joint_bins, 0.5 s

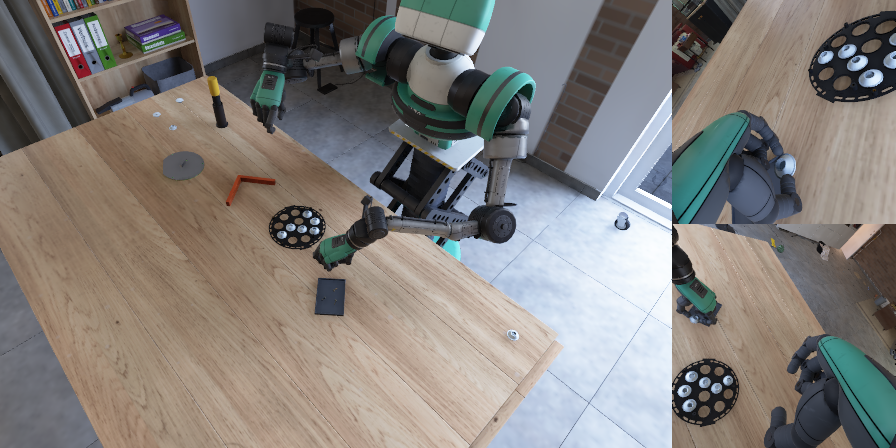R joints 69 49 -29 114 73 -97 16, 490 -181 1094, 0 0 -100, 85 53 0, 26, tips 16 18 107, 17 76 108, 6 44 74, -10 40 66, -21 39 60. L joints 37 29 -34 98 46 -70 -9, 538 97 803, 0 1 -100, -72 69 1, 14, tips 17 -27 107, 17 -67 108, 6 -45 64, -10 -42 58, -22 -41 52. Torso joints 230. Base. Camera 1018 608 1774, -45 -48 -75, -73 68 1

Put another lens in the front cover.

128 128 128 128 128 128 128 71 128 128 128 128 128 128 128 128 128 128 128 128 128 128 128 153 77 98 92 102 130 140 0 128 128 128 128 128 128 128 128 128 128 128 128 128 128 128 128 128 128 128
